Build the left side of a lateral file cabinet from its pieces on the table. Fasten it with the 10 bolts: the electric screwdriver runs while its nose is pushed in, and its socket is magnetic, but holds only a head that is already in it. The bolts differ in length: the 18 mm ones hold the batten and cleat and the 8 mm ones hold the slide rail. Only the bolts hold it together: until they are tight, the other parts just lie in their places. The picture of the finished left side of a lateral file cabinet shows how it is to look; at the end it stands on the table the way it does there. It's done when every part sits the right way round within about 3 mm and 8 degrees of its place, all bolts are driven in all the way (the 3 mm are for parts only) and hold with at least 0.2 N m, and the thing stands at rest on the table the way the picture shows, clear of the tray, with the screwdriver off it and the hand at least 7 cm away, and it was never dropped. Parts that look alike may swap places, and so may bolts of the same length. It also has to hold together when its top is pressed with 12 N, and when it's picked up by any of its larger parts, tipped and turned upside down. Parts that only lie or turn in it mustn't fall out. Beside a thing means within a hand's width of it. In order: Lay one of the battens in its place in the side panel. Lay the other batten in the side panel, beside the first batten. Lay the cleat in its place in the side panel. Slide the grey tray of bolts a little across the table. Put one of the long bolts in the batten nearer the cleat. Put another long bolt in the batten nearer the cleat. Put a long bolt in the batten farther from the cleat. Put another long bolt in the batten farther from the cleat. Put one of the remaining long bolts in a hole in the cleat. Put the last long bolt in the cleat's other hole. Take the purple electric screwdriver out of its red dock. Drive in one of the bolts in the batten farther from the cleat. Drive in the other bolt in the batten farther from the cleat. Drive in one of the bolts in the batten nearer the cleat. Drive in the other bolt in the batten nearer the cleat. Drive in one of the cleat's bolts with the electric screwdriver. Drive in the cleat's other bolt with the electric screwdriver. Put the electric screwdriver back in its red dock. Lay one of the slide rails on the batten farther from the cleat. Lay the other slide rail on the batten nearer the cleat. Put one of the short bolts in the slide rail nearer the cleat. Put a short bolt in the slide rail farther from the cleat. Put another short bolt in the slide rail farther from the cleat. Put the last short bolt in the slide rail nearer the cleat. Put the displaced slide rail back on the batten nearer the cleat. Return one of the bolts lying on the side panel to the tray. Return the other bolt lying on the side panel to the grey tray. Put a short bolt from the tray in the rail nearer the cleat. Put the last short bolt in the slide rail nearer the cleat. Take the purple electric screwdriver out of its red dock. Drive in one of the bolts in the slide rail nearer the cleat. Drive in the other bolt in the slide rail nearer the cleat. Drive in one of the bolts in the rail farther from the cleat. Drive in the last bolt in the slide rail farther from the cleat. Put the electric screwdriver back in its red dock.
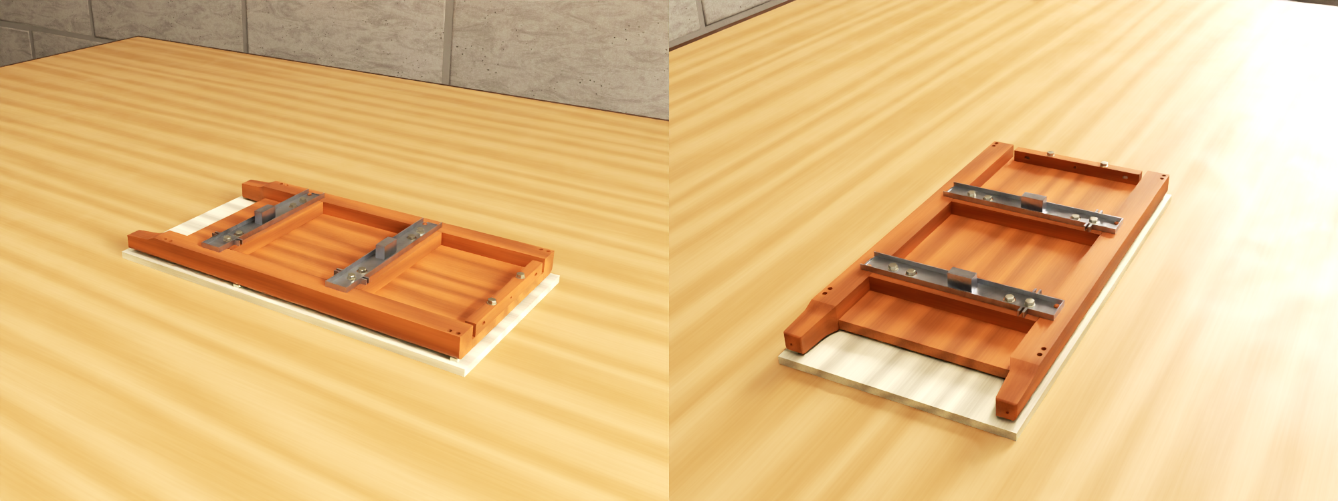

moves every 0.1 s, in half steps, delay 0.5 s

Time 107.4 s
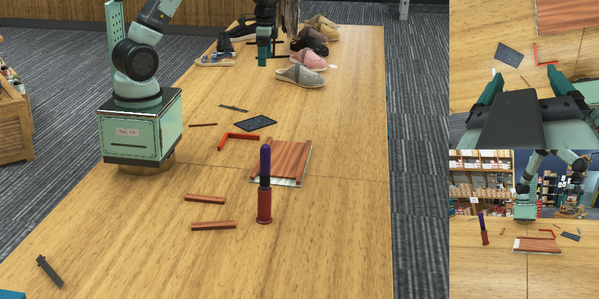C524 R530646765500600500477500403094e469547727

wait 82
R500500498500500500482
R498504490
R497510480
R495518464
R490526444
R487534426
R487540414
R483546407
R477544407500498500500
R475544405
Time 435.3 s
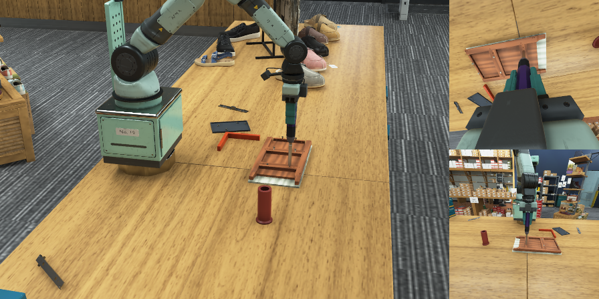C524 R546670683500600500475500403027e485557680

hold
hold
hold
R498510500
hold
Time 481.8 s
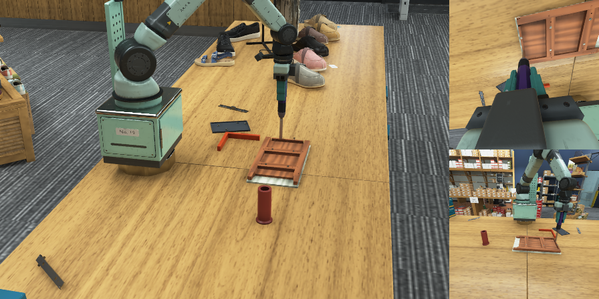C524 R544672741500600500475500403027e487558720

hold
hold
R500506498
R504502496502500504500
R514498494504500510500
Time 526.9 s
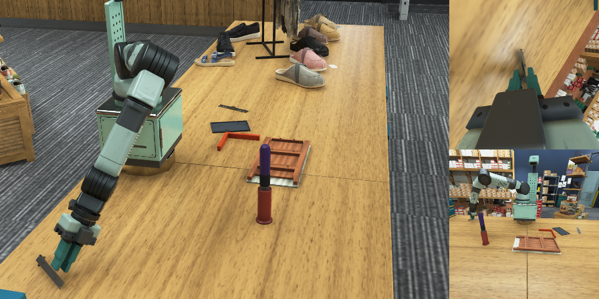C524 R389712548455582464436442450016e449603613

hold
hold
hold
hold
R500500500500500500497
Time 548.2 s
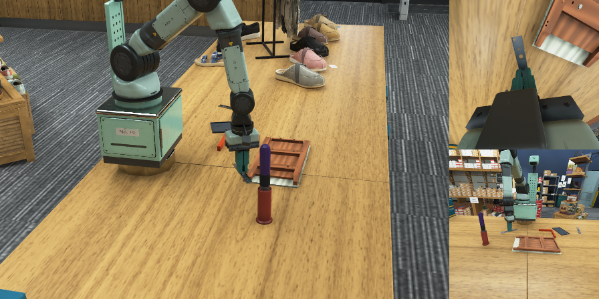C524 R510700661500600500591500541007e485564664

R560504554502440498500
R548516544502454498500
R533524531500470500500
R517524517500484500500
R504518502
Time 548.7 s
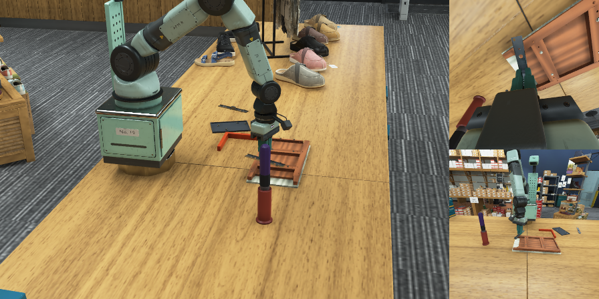C524 R528699678500600500549500587007e492568668

R500510498
hold
hold
hold
hold
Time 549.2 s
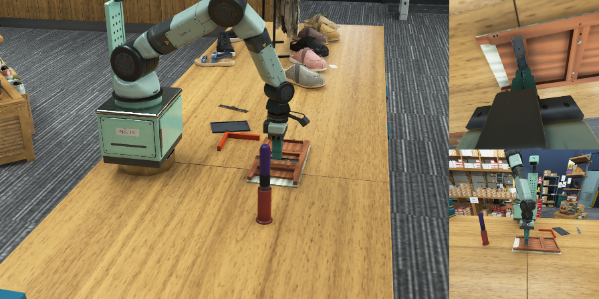C524 R536704685500600501525499597007e497575669

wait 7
R500502500
R498504500
R498506502
R498506502500502502500
R500506500
R500508500
R500508500
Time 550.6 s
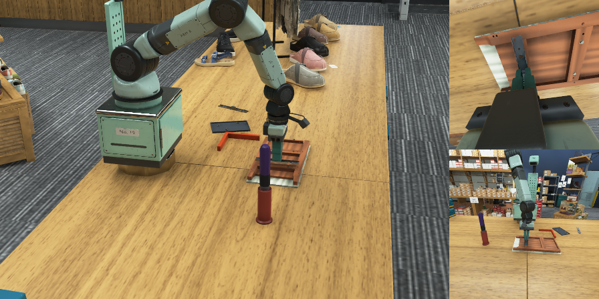C524 R536705685500600501525499597007e497576669

R500508500
R500508500
hold
R500502498
R500502498
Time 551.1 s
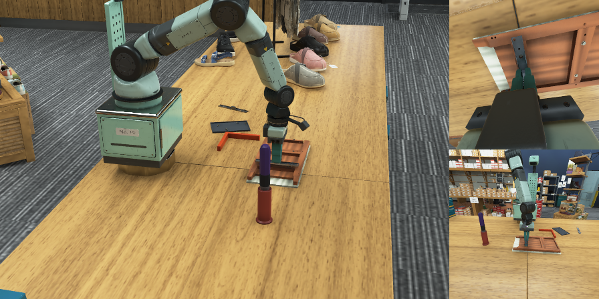C524 R535707686499600501526500597007e498577669

R500502500
R500502500
R500504500
R500504500
R500500500
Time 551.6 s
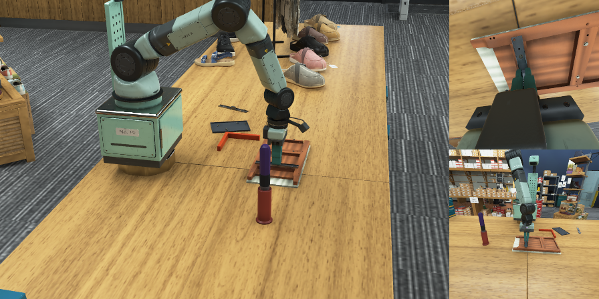C524 R535708685499600501526500597007e499578670

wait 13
R500502500
R500504502
hold
hold
R498502500500498500500
hold
R500502498500500500500
R500504500500502500500
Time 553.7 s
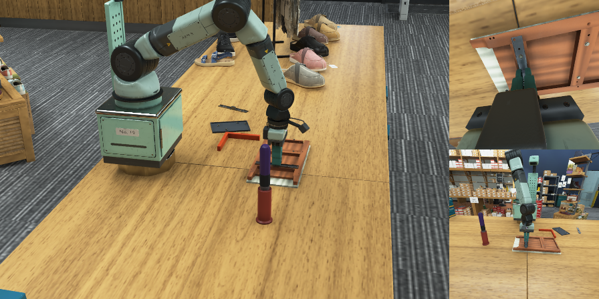C524 R535708685499600501525500597007e499578670

R502504500500504500500
R500502502500502500500
hold
R500502500500498500500
hold
hold
R500504500
hold
R500502500
hold
hold
hold
hold
Re497508480
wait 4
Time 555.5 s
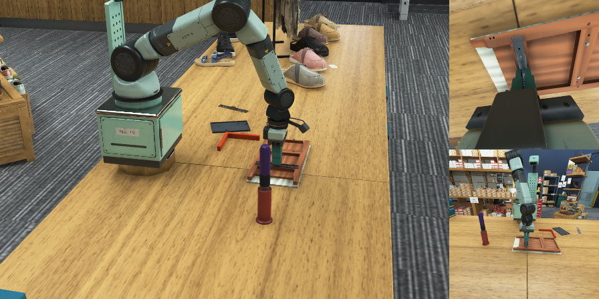C524 R536708686499600500526500597007e499578670

hold
hold
hold
R498502500500500500514
hold
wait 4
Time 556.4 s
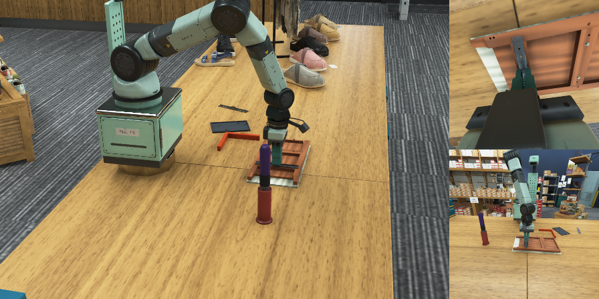C524 R535708685499600500526500597011e499579667

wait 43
R500498500
R500490500
R500482506
R497478526500502500500
R492478548500504500540
R486484573500504500540
R481490589500506500540
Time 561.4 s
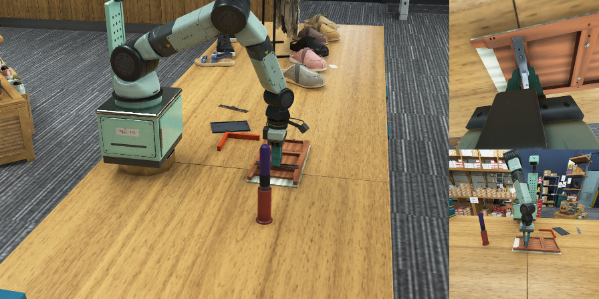C524 R535708685499600500526500597021e498579667

R479494599500506500540
R479498597500506500534
R479498599500506500500
R479498601500506500500
R481500601500508500500
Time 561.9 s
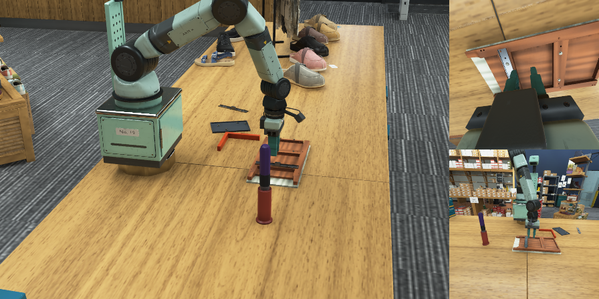C524 R532703701500600500529500596042e499573679

R481500597500508500500
R479498601500506500500
R479496601500506500500
R479496597500506500500
R481498601502506500500
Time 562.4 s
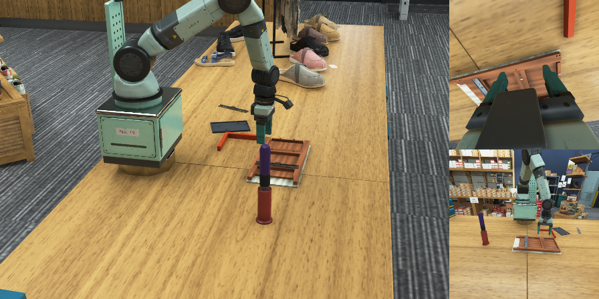C524 R527702728500600500535500594076e500571700

R481498599500506500500
R483498601500506500500
R481500599500506500500
R479500601502506500500
R479498601502506500500
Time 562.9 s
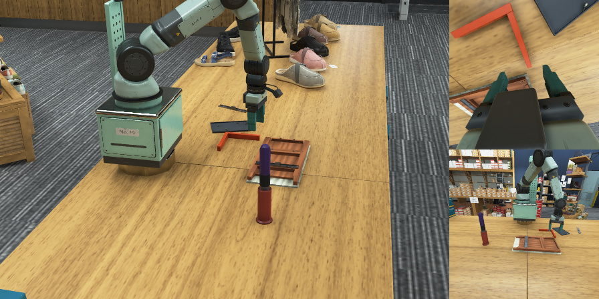C524 R521702755500600500541500591076e499573720

R479500599500506500500
R481498599500506500500
R481498599500506500500
R479498599500506498500
R479500601500506498500
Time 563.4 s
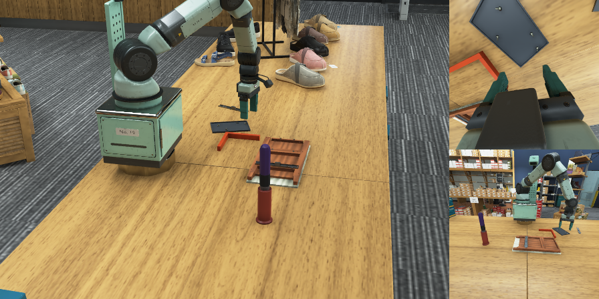C524 R515701783500600500546500589076e495578737

R481500597500506500500
R483500591502506500500
R485502579502504500500
R488506562500504500500
R493510538
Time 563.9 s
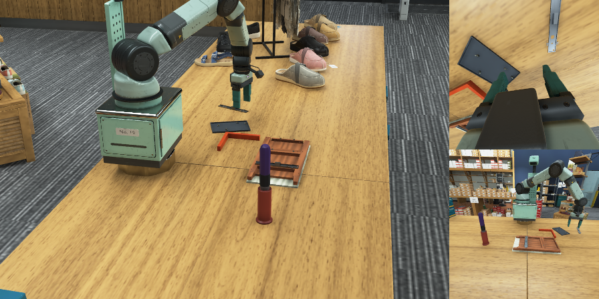C524 R509701810500600500551500586076e489588753

R498510514
R500508504
hold
R500502500
hold
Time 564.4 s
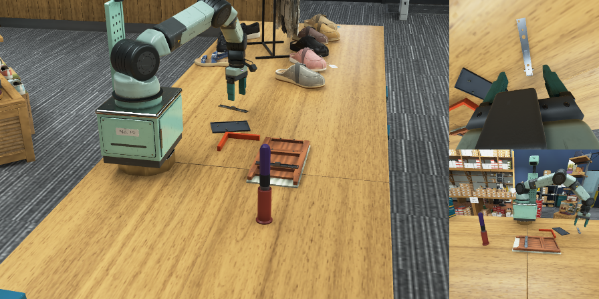C524 R505702829500600500555500584076e484599764

hold
hold
hold
hold
hold
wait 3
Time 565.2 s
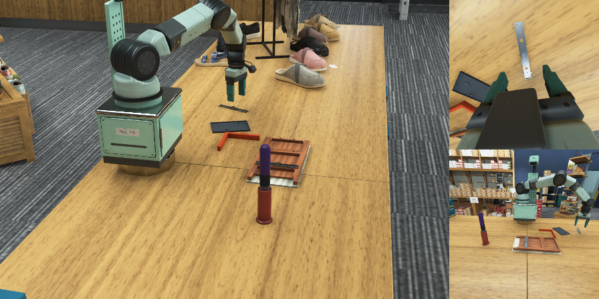C524 R505703829500600500555500584076e484600765

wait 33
R500500500500500500460
R498504502500500500460
R494512506500502500460
R488524512500502500467
R483536519500502500500
R486534514
R492528508
R496514504
R498508500
hold
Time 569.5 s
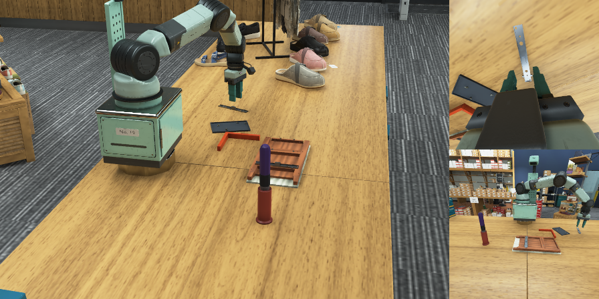C524 R504707831500600500556500583026e482604767

hold
hold
hold
hold
hold
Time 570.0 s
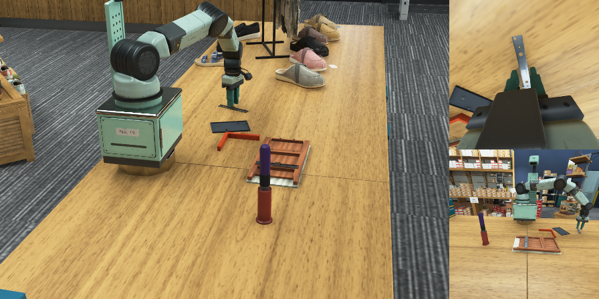C524 R502712833500600500556500583026e481608769

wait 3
R500504500
R500506500
R500508500
R500508500
R500510500
R500510502
hold
hold
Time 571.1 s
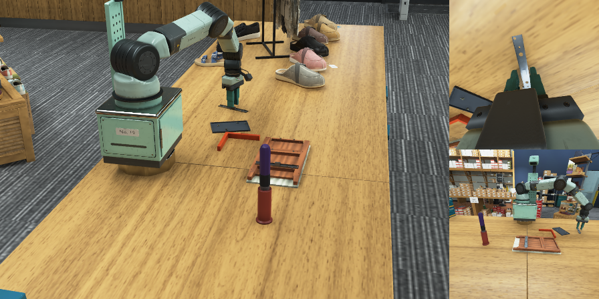C524 R502713833500600500556500583026e482608769

R500500500502502500474
hold
R500500498500500500500
hold
hold
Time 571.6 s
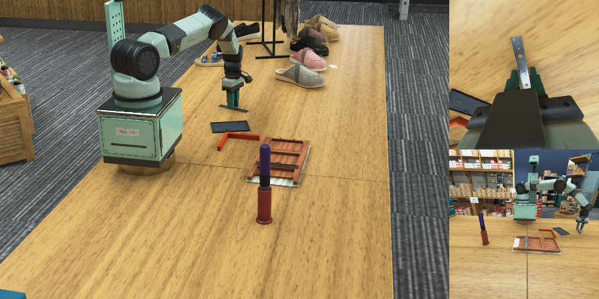C524 R502715833500600500556500583026e481610769

hold
hold
hold
hold
hold
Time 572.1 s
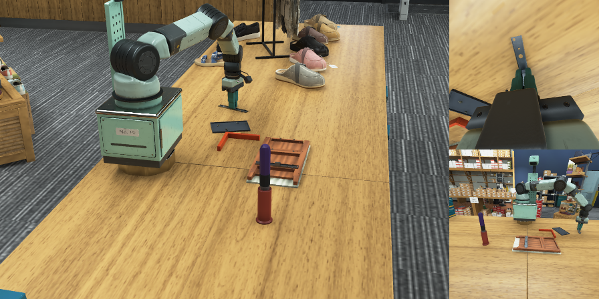C524 R502715833500600501556500583007e482609769

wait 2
R500496502
R500488502
R502476496
R507464482500498500500
R515458461500496500500
R522466433500494500500
R531478411500494500500
R535488401498492500500
R533492403498492502500
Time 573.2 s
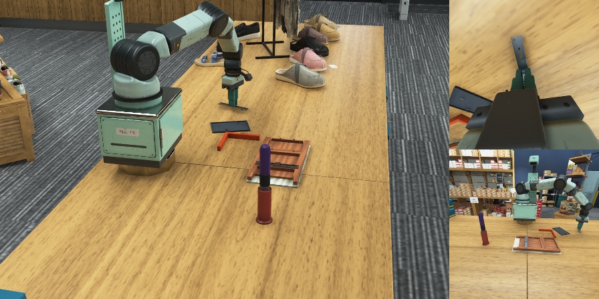C524 R503710831500600501556499583007e482604767

R533492401500492502500
R533492399500492500500
R533494401500492500500
R535494399498492500500
R533492401498492500500
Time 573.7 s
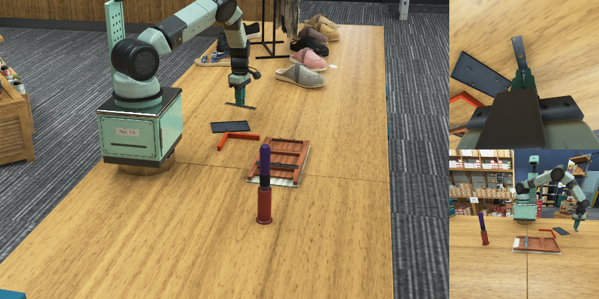C524 R511705808500600501550500586007e491589753

R533492401500492500500
R535494399500492500500
R535492401500492500500
R535492401500492502500
R535492401500492500500
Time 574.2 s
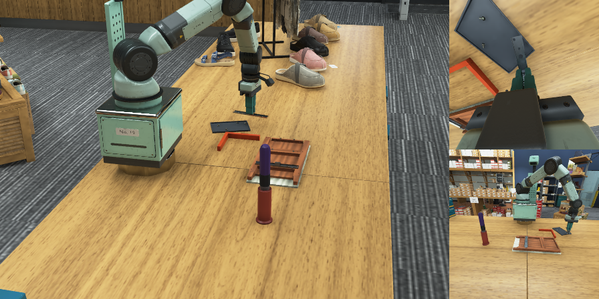C524 R520703781500600501544500590007e497581735

R533492401498492500500
R533492401498492500500
R531494399500492500500
R531494401500492500500
R535494401500492500500
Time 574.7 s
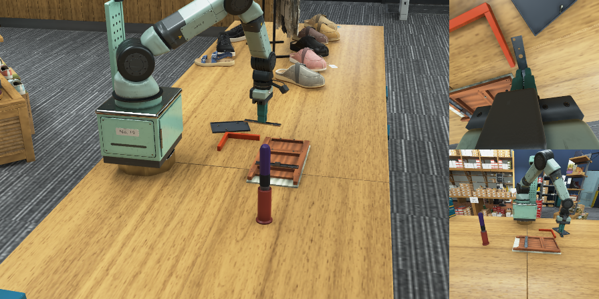C524 R530701753500600501536499593007e502576714

R533500409500492500500
R525514427500494500500
R516524449500496500500
R509522476
R504518492
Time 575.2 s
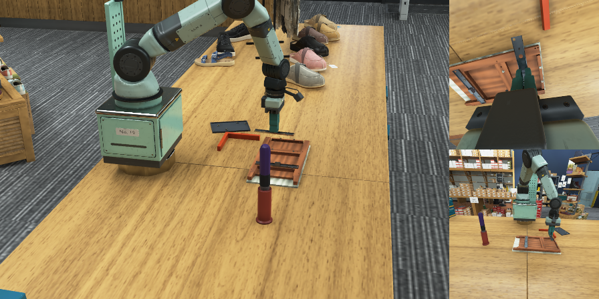C524 R539699726500600501529500596007e503575693

R500512500
hold
R500500500
hold
hold
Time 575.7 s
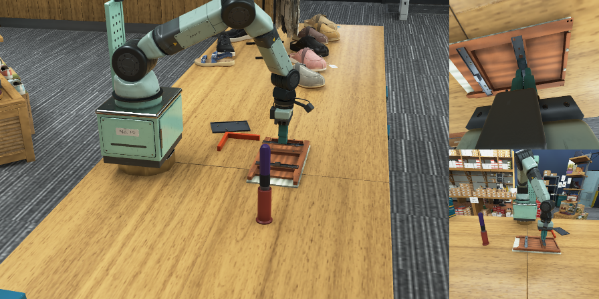C524 R543704715499600501526499597007e504580685

R500500500
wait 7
R500502500
R500506500500500502500
R500508500
R500506498
R502506498
R502508500
R500510502
R498508500
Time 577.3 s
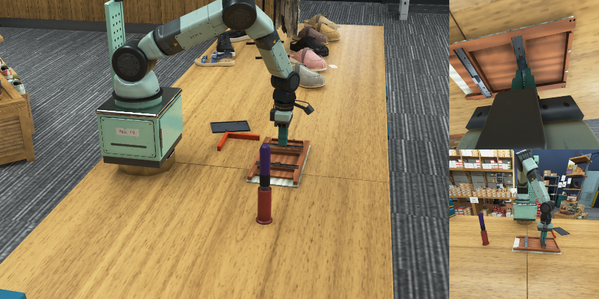C524 R543705715499600501526500597007e505581685

R500506500
R500504500
R500502500
R500502500
R500502500
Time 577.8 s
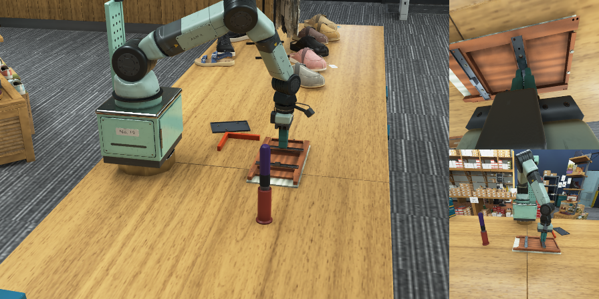C524 R543707715499600501526500597007e506583685

R500502500
R500504500
hold
R500500500
hold
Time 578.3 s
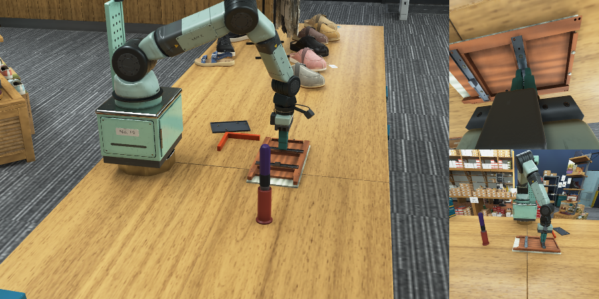C524 R543708715499600501526500597007e506583685

hold
hold
hold
hold
hold
hold
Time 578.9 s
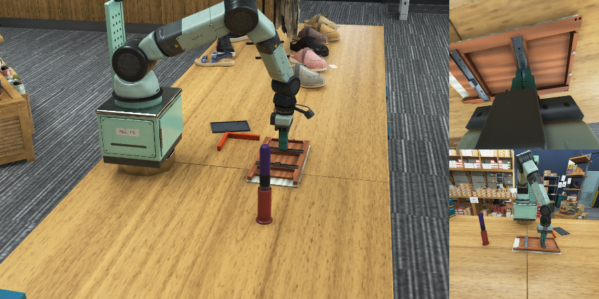C524 R543708714499600501526500597007e506583685

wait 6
R500502500
R500502502
hold
R498502502500498500500
hold
R498502500
R500502498
R500504500500502500500
R502504500500504500500
R502502500
R500502502500500500500
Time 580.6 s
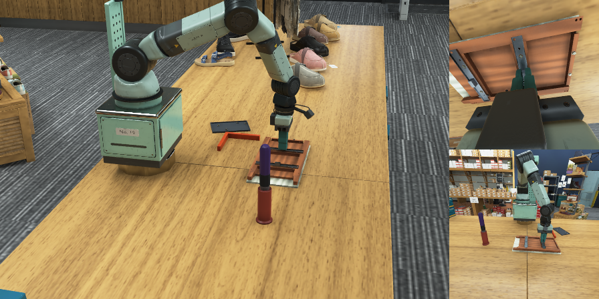C524 R543708714499600500525500597007e506583685

hold
R500502500
hold
hold
hold
hold
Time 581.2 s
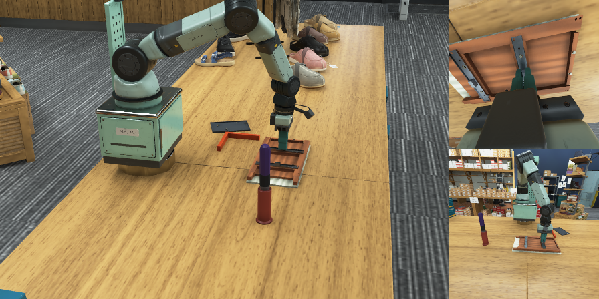C524 R543708715499600500526500597007e506583686

hold
hold
hold
hold
Re502508488
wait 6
